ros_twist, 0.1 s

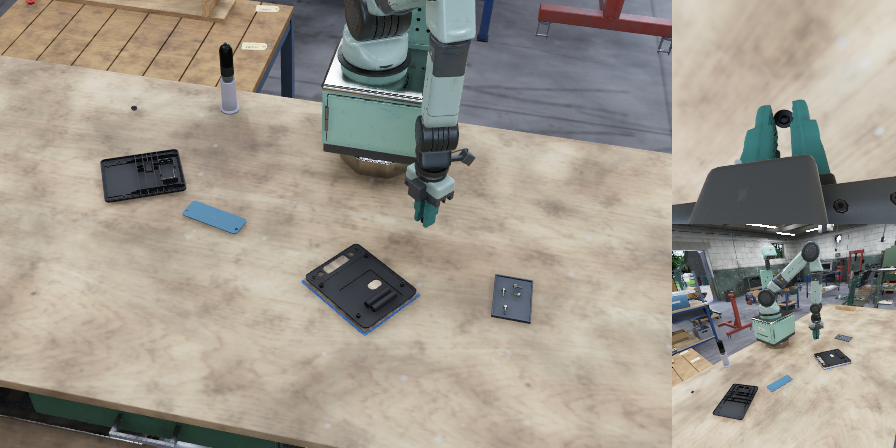R 272 138 65, 0 1 -100, -63 -78 -1, 15. Camera 1547 169 1249, -71 -12 -69, -20 98 3

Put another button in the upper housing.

twist: {linear: {x: 0.122, y: -0.194, z: 0.000}, angular: {x: 0.01, y: 0.00, z: 0.05}}
gripper: {position: 0.012}
